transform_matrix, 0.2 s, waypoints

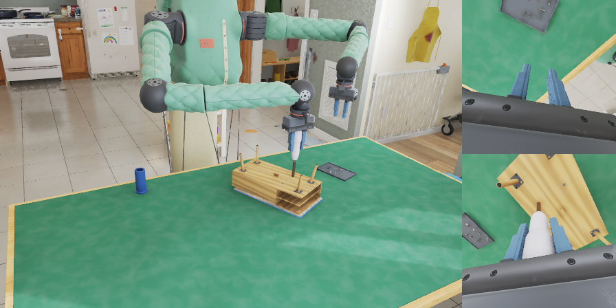R 778 47 203, -1 0 -100, 0 -100 0, 35. L 614 398 231, 0 0 -100, -89 -45 0, 28. Base. Camera 1829 -773 766, -81 42 -42, 45 89 2
right matrix: 1.000 -0.005 -0.012 0.778 -0.005 -1.000 0.004 0.047 -0.012 -0.004 -1.000 0.203; gripper: 0.035
left matrix: 0.453 -0.891 0.004 0.614 -0.891 -0.453 -0.001 0.398 0.003 -0.003 -1.000 0.231; gripper: 0.028
base: 0.000 0.000 0.000

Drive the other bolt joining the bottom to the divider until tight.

right matrix: 1.000 -0.006 -0.013 0.778 -0.006 -1.000 0.000 0.046 -0.013 0.000 -1.000 0.199; gripper: 0.000
